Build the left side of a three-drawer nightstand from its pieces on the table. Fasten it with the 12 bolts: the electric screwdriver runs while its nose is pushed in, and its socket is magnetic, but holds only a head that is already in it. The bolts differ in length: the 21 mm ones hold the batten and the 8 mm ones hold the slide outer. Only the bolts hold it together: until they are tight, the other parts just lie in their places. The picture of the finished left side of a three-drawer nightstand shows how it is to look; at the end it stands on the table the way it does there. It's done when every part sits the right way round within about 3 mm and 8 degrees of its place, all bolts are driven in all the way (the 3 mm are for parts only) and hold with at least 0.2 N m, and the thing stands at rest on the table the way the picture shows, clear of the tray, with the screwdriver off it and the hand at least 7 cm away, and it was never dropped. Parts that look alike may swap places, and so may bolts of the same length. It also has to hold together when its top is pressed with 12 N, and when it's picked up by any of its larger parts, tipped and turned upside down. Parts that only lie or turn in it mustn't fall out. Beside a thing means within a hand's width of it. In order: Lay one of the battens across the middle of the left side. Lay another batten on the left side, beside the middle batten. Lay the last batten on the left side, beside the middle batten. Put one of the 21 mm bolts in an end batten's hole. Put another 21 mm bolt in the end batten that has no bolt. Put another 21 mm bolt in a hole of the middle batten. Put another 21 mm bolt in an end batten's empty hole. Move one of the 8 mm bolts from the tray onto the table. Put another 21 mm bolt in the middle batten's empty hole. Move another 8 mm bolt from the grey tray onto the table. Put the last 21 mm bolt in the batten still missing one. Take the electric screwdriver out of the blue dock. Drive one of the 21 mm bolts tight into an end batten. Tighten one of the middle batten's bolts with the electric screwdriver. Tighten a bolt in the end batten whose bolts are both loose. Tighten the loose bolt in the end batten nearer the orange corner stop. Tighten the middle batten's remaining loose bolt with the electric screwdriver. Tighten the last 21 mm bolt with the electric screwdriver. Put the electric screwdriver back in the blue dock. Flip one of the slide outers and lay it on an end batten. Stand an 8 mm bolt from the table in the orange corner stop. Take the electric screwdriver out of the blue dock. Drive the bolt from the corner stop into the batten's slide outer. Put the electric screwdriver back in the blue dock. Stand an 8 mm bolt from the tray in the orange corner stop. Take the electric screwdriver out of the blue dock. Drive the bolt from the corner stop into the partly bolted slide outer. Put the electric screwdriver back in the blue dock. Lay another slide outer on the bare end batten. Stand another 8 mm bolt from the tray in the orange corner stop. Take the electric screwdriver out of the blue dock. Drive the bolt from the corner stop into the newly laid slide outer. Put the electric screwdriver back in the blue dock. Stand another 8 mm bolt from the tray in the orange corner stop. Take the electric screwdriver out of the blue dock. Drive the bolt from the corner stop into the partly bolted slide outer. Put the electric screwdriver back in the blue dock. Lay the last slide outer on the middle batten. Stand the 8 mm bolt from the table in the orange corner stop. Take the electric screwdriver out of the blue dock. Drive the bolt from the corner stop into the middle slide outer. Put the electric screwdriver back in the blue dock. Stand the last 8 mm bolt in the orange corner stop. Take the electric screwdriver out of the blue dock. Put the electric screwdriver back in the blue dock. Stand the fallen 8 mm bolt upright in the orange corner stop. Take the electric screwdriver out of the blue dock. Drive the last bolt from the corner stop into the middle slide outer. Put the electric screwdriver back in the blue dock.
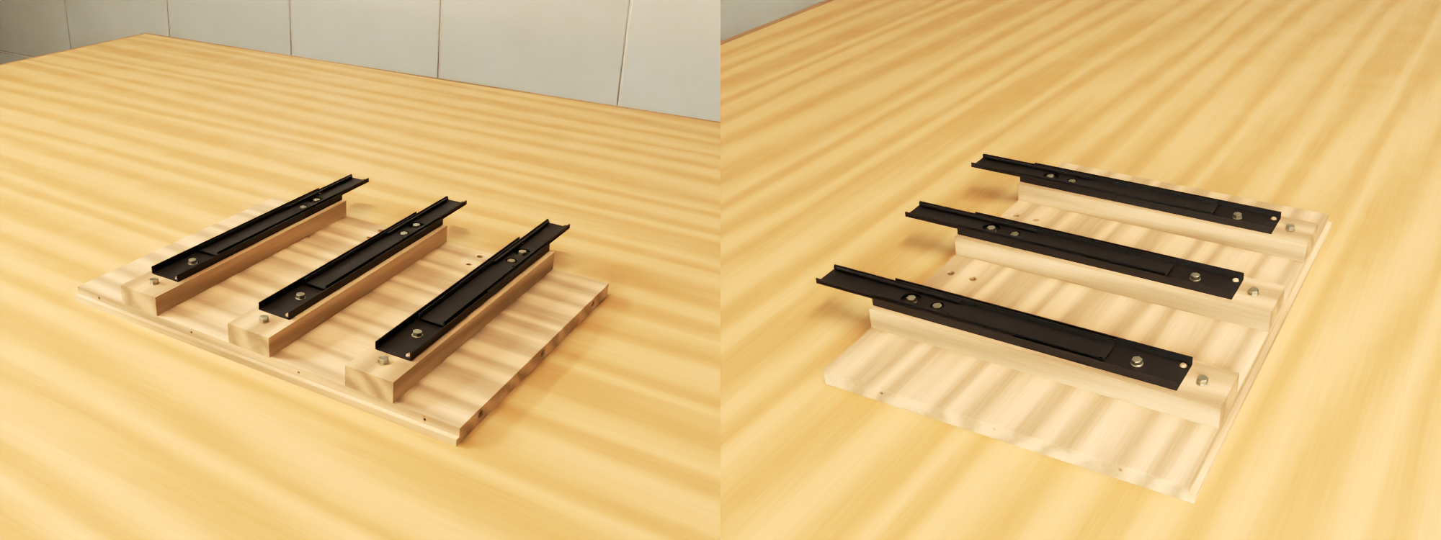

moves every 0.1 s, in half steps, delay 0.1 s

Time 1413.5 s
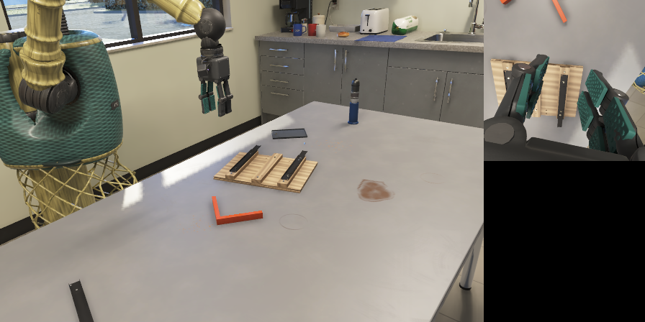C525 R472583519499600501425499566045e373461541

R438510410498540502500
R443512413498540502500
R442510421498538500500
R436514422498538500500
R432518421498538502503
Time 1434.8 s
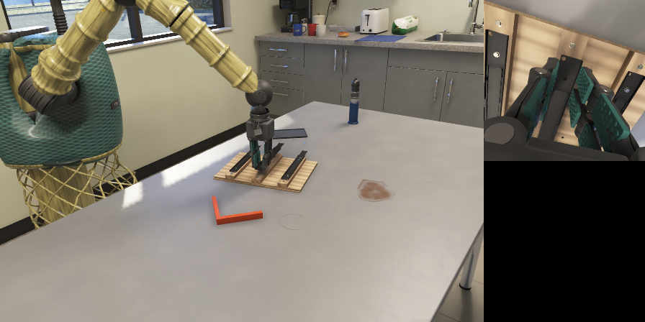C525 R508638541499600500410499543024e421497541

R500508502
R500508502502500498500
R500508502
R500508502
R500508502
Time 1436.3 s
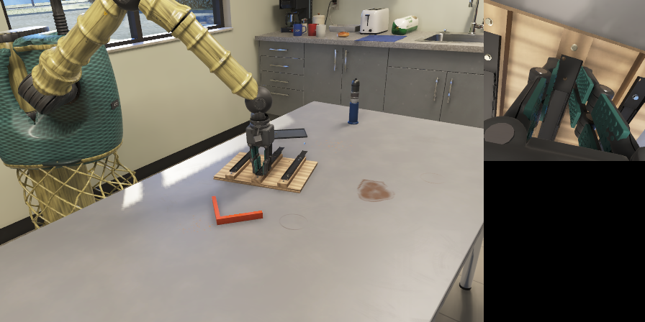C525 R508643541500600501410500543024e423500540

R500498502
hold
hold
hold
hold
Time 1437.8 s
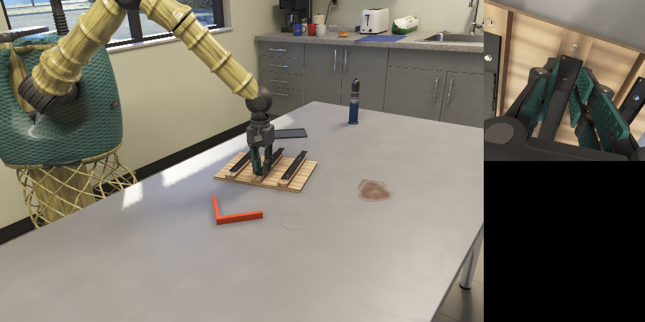C525 R508643541500600500410500543024e423500541

R498502502
hold
R500500502
R500500502500500500500
hold
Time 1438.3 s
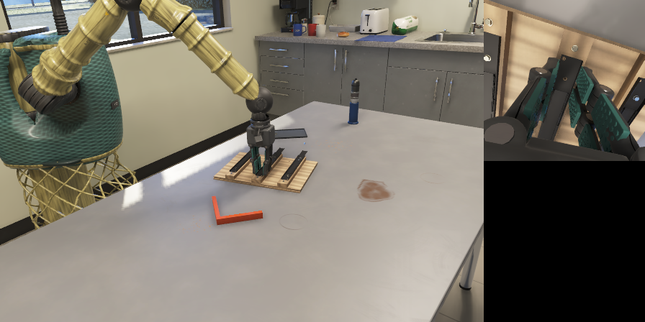C525 R508643541500600500410500543024e423500541

hold
hold
hold
hold
hold
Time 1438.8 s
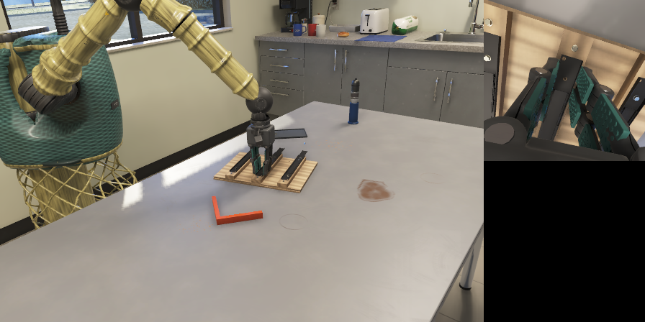C525 R508643541500600500410500543024e423500541

hold
hold
hold
hold
hold
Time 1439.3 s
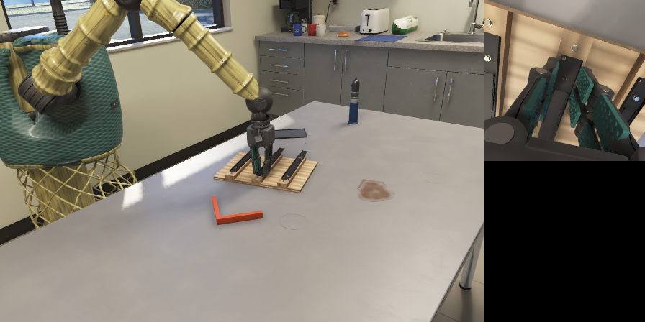C525 R508643541500600500410500543024e423500541

hold
hold
hold
hold
hold
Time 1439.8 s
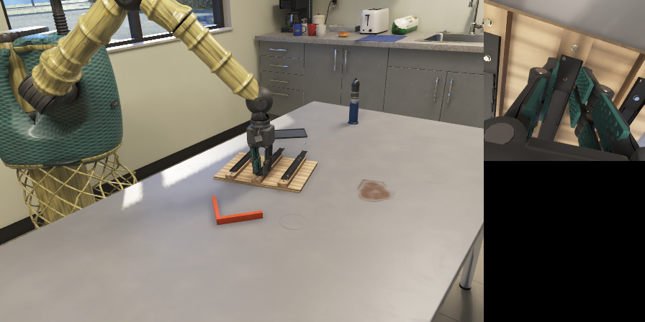C525 R508643541500600500410500543024e423500541

hold
hold
hold
hold
hold
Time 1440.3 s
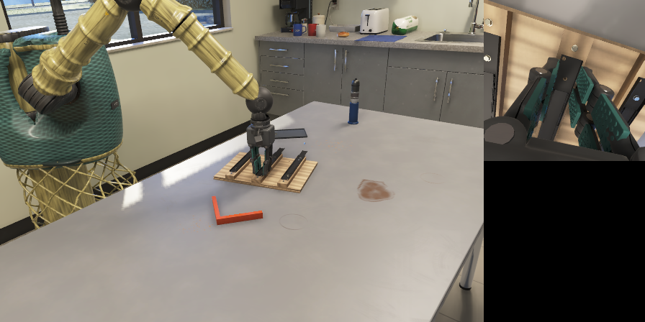C525 R508643541500600500410500543024e423500541

hold
hold
hold
hold
hold
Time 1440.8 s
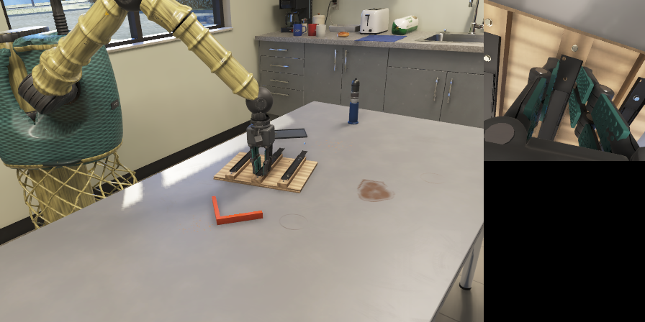C525 R508643541500600500410500543024e423500541

hold
hold
R498502502500498500516
R500500502
hold
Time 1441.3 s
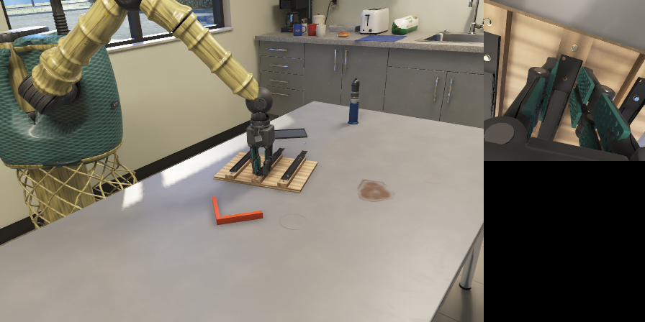C525 R508643542500600500410500543042e423500541

hold
hold
hold
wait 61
R500498500
R500494500500502500500
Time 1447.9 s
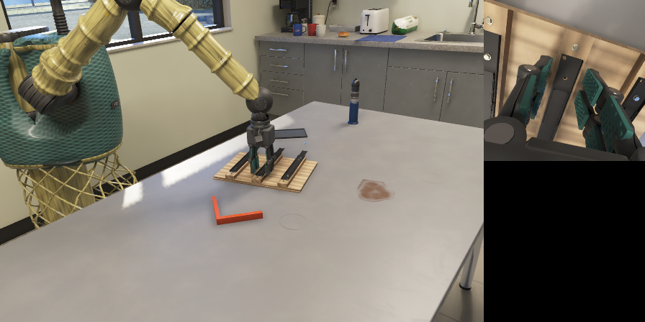C525 R508643542500600500409500542041e423500541

R500488500500504500500
R503482504500510500500
R505476509500518500500
R510472517500526500500
R516472524500534500494
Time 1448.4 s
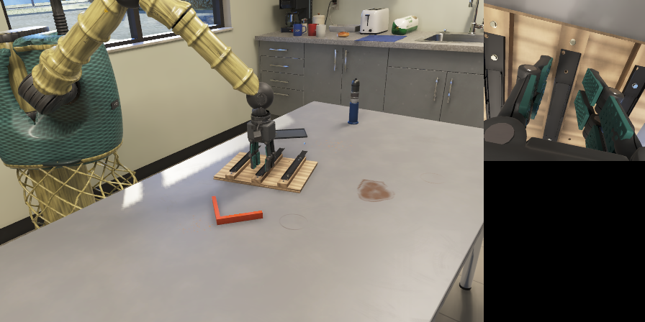C525 R509638543500600500416500554041e422497544

R519474534500546500500
R522476541500554500494
R530480550498558500500
R539486557498562500500
R541492561500564502500
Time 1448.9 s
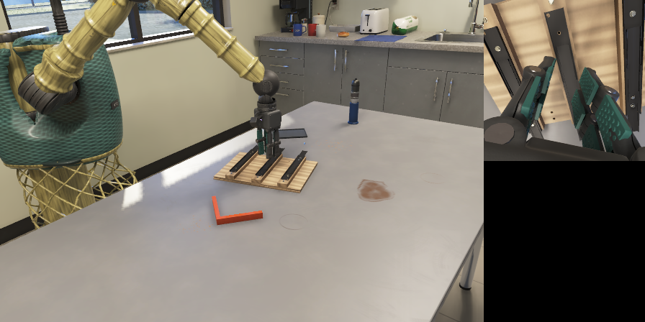C525 R516632554500600499449500586033e425495558

R541494561500566502497
R539496561500566500507
R540496565500564500500
R539498563500564500500
R541500561500564500497
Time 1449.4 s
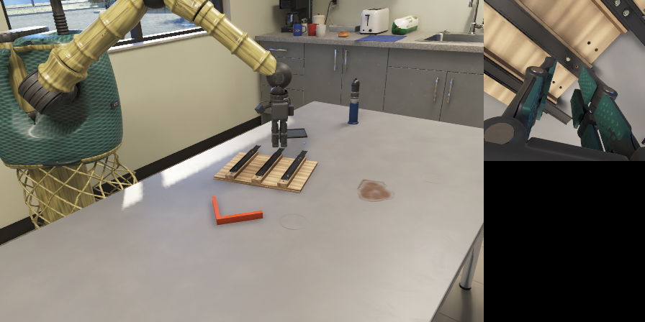C525 R528631573498600500515500599030e432503585

R543500560500564500500e518532540
R543502560500564500500e519532507
R543504556500564500500e520532501
R541506559502564500500e519536507
R542508565502566500500e521538505
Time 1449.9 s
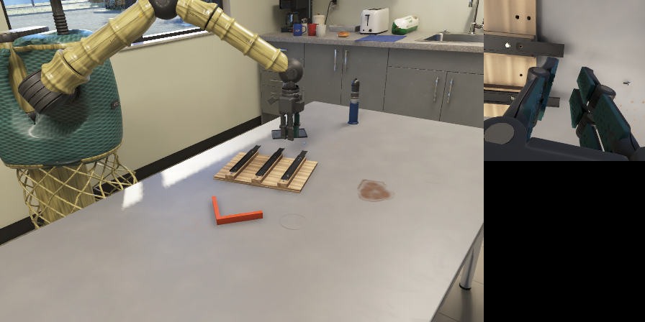C525 R540632589498600501570501572027e438513591

R542512565500566500500e522542499
R541512559500564498500e521542505
R538518555502564498500e520546511
R536522555502564500500e522550509
R534528552502564500500e523552503
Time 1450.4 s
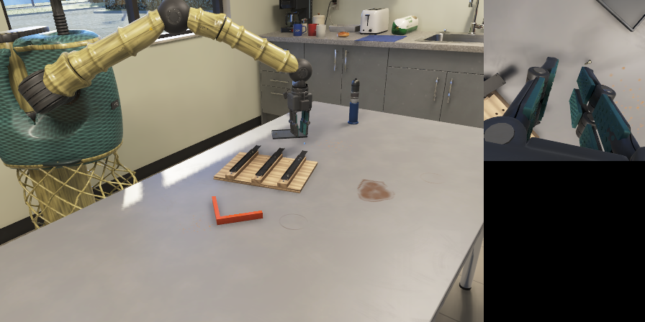C525 R551636606498600502598501518027e444526594

R529528544502560498500e517548504
R523522535500552498500e513540504
R518518528500542498500
R513518520502534498500e507526507
R508518513502524500500
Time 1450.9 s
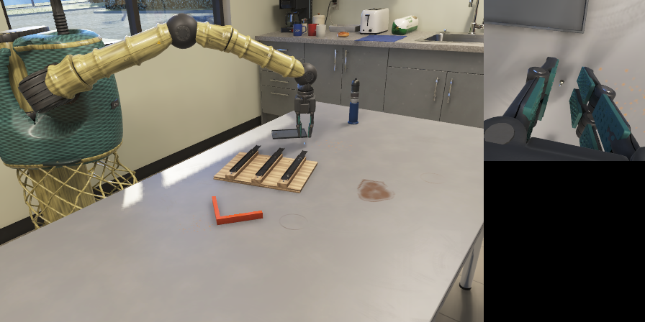C525 R557643615500600502596500472027e447537596

R505510505500514500500
R501504504500506498500
hold
R500500498500500500500
R500500498
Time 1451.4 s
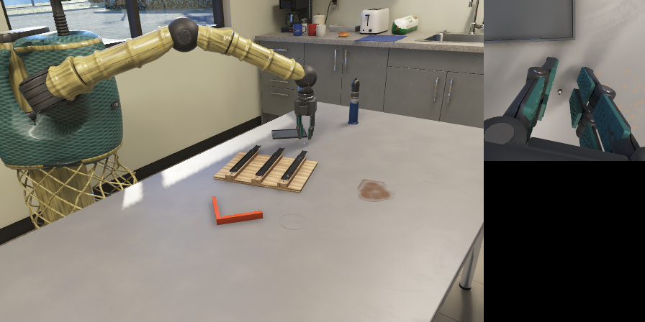C525 R557644616501600503594500465027e448539596

hold
hold
hold
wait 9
R500500500500500500492
R500502500
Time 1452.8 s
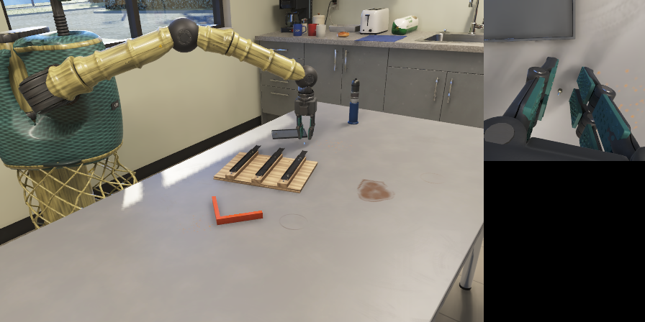C525 R557644616501600503594500465027e448539596

R500502500500502500488
R502506500
R502510502500502500500
R502512502
R500510500
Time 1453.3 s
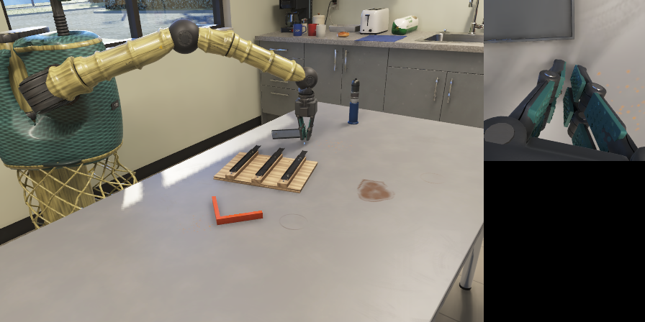C525 R558646616501600503593500464011e448541597

R498508500
R498508500
R500508502
R500506500
R498504500
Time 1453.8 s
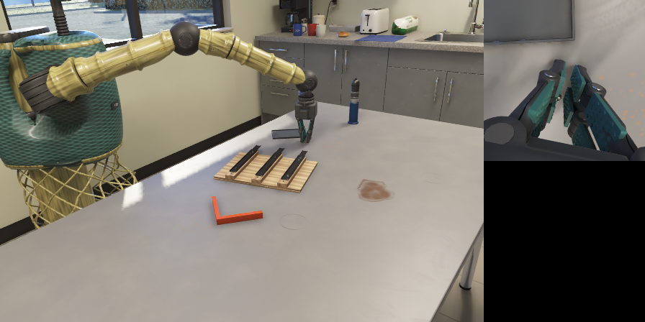C525 R558649616501600503593500464011e449542597

R498504500
R498504500
R500504500
R500500500
hold
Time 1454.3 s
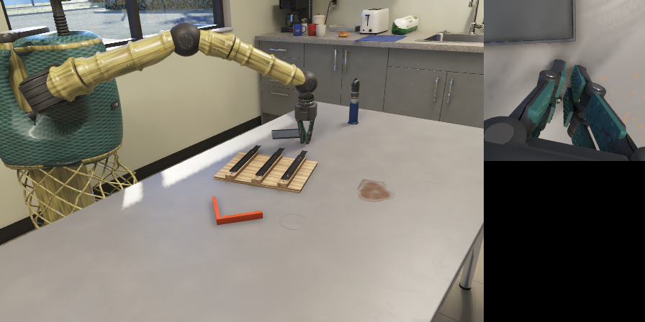C525 R558649616501600502593500464011e449542597

hold
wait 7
R500500500500502500490
hold
hold
hold
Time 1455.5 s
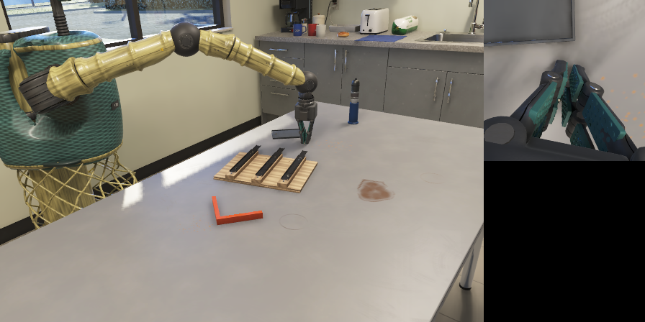C525 R558649616501600502593500463006e449542597

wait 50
R500496500502498500500
R500490500
R499482494502492498500
R494474489506486497500
R487466478510478499500
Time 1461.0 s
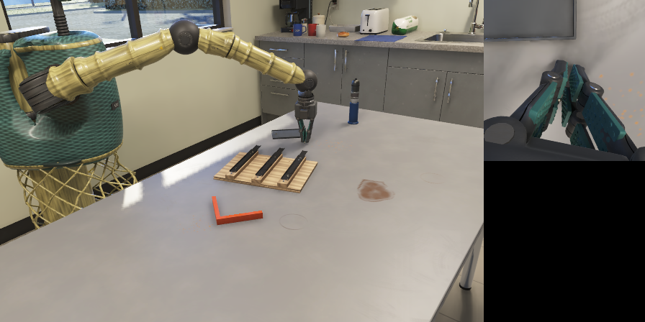C525 R557646615502600505595500469006e448538594

R479464469512470500500
R471464456516460500500
R464466447520452499500
R456468434522444501500
R449474425523440505500
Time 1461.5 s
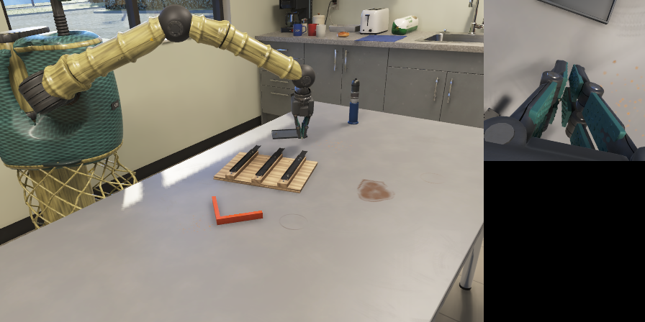C525 R549637602497598521600501509006e444526572

R444478417523440509500
R441482414524440511500e486512387
R439486412522440513500
R440490410520442513500
R443494411516442516500
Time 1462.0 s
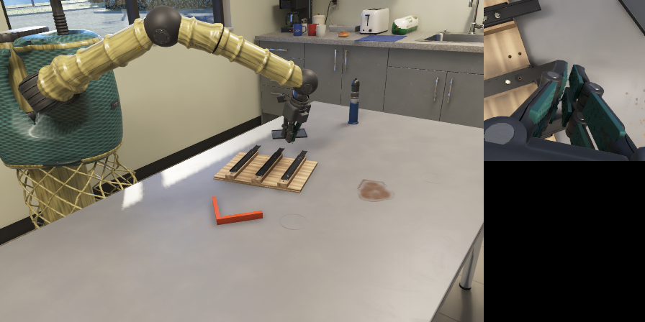C525 R534632581477592533582501557006e441527548

R443498413515442518500e499544452
R443500411513442520500
R442498403511442523500
R444496407509442523500
R445496415505442523500
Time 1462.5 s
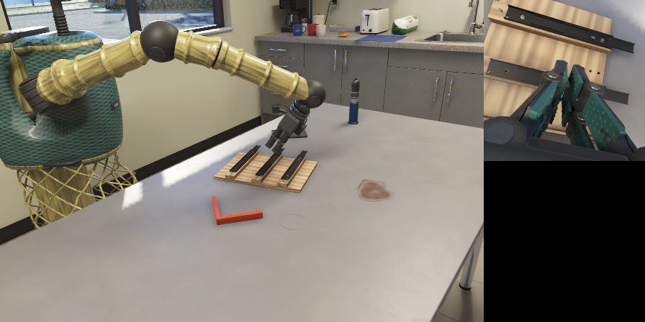C525 R517631553443580522536500593006e440537534

R443500415503442524500
R440500408501442524500e499506490
R440502404497442525500
R442502403495442523500
R444502407493440523500
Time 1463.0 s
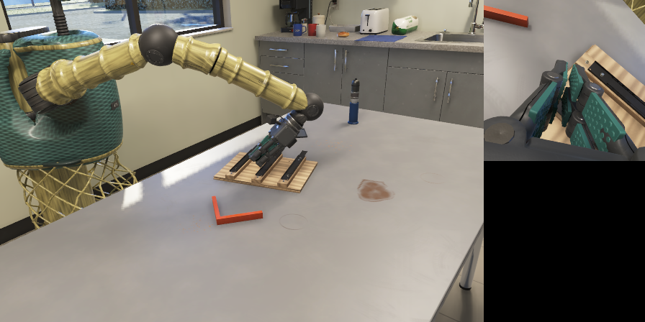C525 R501631528425565487483500599006e439536531

R446502407491438523500e493460523
R446502407487438522500
R446500409485438520500
R451504412484438518500
R456508417482438517500e483458509
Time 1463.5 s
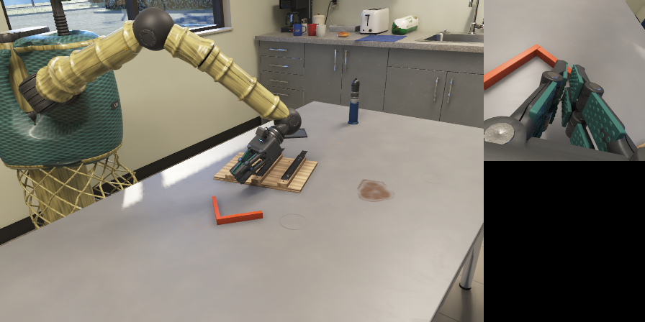C525 R487632503435547440432501573006e435524535

R460512431482442515500
R463512443484448512500
R471508456485456508500e494476515
R479508465487464506500
R486508476491474505500
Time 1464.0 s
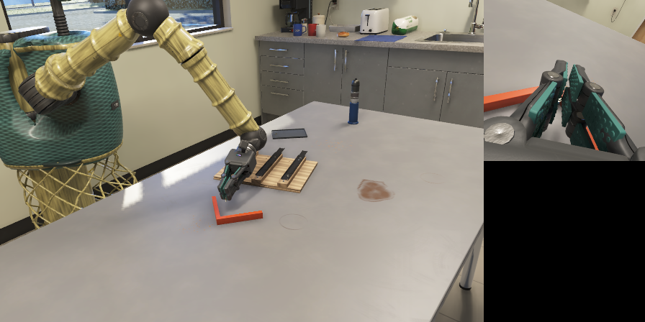C525 R478635488466530411407500536006e432517538

R492506487492482503500
R497502494496490501500
hold
hold
hold
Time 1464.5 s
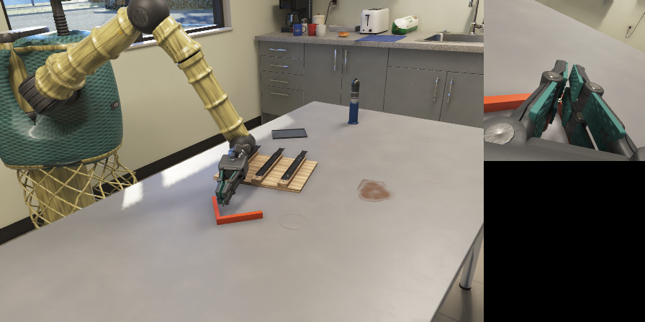C525 R477636486473527408404499528006e433516539

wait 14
R498500500
R497502496
R497504490
R496508484
R495510480498500500500e500510486
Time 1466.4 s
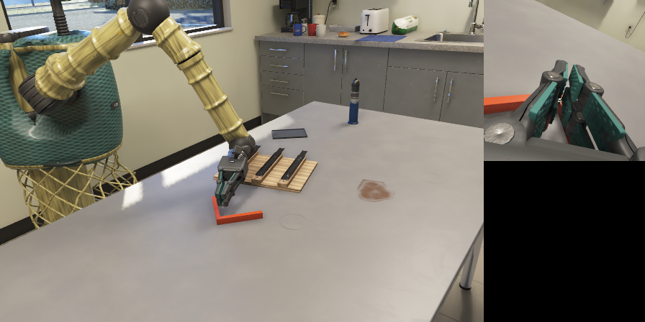C525 R476637484473527408404499528006e433517539

R496508484
R496506488
R499502494
R500500498
hold
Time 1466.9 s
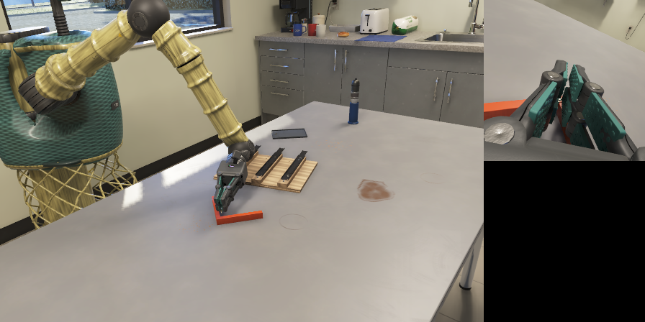C525 R476639481473526407404499528006e433518537

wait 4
R498504500
R498506500
R500508502
R502506502
R500506502
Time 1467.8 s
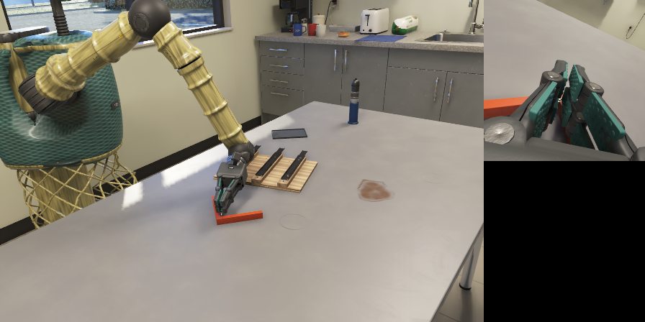C525 R476640481473526407404499528006e434520537

hold
R500502500
R500502500
R498504500
R500504500
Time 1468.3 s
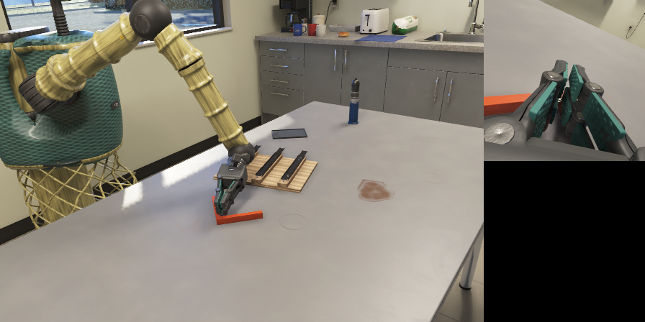C525 R476642481473526407404499528006e434521537

R500504502
R500504502
R500500500
hold
hold
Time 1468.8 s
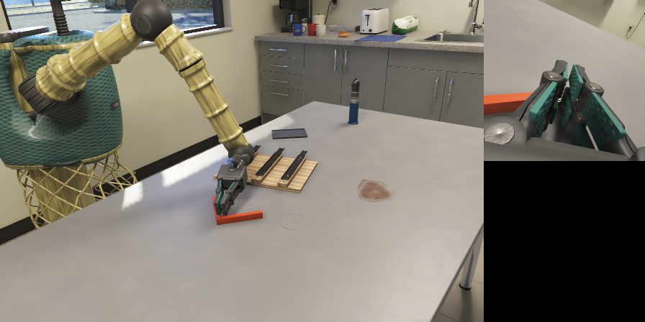C525 R476642481473526407404499528006e434521537

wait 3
R500498502
R500494502
hold
R498496500
hold
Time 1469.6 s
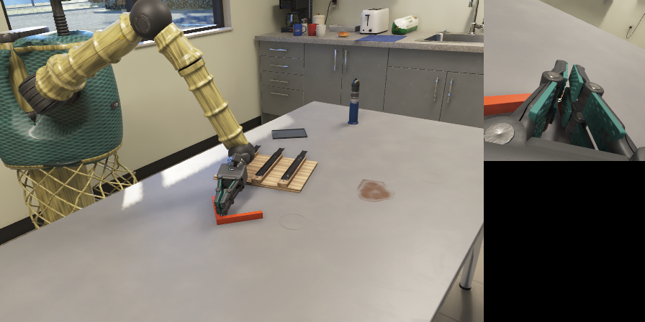C525 R476641481473526407404499528006e434520537

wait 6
R498498500
hold
R498498500
R496498501
R496498501
